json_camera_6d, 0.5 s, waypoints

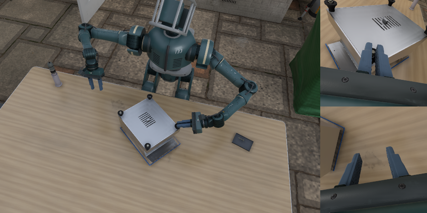R -369 -110 1441, 5 83 55, -95 -13 28, 46. L 105 98 1351, -96 12 24, 5 -82 57, 8. Base. Camera 1332, 6 -58 -81
{"right": {"position": [-0.369, -0.110, 1.441], "rotation": [-0.307, 0.536, -0.787, -0.951, -0.130, 0.282], "gripper": 0.046}, "left": {"position": [0.105, 0.098, 1.351], "rotation": [-0.265, -0.562, -0.784, 0.046, -0.819, 0.572], "gripper": 0.008}, "base": [0.000, 0.000, 0.000]}

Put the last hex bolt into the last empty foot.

{"right": {"position": [-0.369, -0.110, 1.441], "rotation": [-0.307, 0.536, -0.787, -0.951, -0.130, 0.282], "gripper": 0.046}, "left": {"position": [0.105, 0.098, 1.351], "rotation": [-0.265, -0.562, -0.784, 0.046, -0.819, 0.572], "gripper": 0.022}, "base": [0.000, 0.000, 0.000]}
